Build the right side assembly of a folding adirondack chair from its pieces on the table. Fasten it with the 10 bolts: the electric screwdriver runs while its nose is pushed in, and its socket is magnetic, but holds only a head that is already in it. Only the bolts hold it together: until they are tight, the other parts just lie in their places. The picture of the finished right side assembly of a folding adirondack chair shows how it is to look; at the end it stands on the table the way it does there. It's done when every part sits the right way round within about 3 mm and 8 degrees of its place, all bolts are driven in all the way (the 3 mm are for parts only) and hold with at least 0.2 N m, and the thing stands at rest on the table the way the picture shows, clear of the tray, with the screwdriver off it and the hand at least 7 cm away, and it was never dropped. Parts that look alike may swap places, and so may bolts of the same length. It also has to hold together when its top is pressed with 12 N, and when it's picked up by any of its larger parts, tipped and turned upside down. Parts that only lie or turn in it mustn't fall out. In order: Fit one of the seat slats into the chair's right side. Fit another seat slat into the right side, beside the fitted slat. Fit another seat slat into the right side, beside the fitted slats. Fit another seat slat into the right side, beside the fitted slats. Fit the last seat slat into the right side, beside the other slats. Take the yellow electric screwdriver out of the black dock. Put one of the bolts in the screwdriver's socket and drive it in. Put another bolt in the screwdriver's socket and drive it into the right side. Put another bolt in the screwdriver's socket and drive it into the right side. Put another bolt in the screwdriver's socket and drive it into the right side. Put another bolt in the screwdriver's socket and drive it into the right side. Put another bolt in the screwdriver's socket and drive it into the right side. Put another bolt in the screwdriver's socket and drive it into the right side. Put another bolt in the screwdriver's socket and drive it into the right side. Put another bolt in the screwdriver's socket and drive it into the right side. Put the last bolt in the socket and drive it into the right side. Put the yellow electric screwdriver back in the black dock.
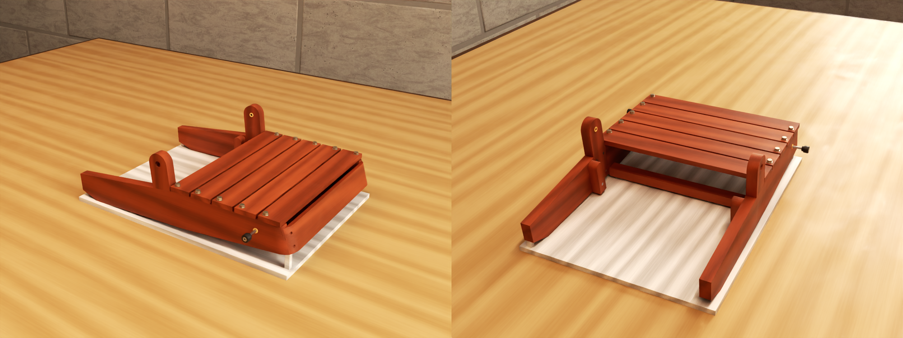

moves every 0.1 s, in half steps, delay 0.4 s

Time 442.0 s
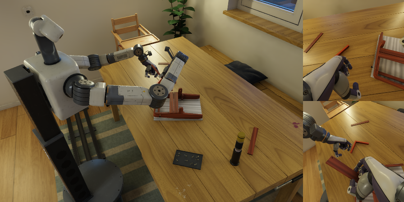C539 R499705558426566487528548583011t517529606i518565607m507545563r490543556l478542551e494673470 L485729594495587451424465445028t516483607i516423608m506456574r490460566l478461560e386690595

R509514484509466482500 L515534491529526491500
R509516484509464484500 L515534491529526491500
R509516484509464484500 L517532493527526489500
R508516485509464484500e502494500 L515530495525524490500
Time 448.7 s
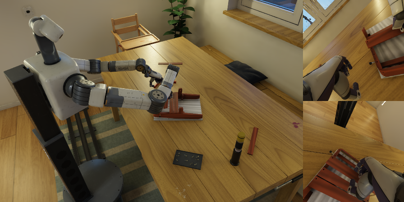C539 R508739542531595499405531510011t517529606i517565607m507545563r490543556l478542551e492680468 L493746593500600500403500477028t516483607i516423608m506456574r490460566l478461560e387695590

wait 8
R500502500
R500504500
R500510500500498502500
R500514500502498502500
R502518500
R502520500502500500500
R502520500502500500500
R500520500
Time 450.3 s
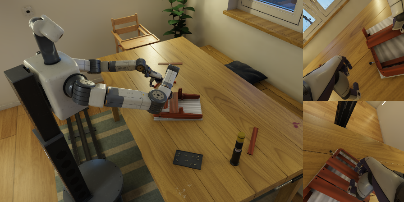C539 R508739542530595500405530509011t517529606i517565607m507545563r490543556l478542551e492681468 L493746593500600500403500477028t516483607i516423608m506456574r490460566l478461560e387695590

R500514500
R500510500
hold
R500504500
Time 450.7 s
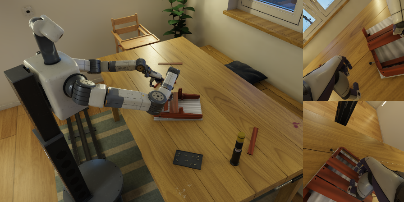C539 R508743542530595501405530509011t517529606i517565607m507545563r490543556l478542551e491682468 L493746593500600500403500477028t516483607i516423608m506456574r490460566l478461560e387695590

hold
hold
hold
hold
